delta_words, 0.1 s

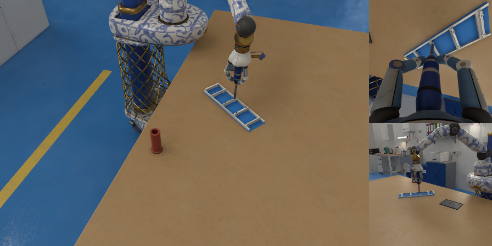R 213 922 1193, -4 100 5, -46 2 -89, 23, tips 0 -19 146, 19 11 146, -14 8 146. Base. Camera 1056, -1 71 71, 100 1 0

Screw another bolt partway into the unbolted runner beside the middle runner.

R right 0 close 16t500529482i465479472m534480471 B500500500
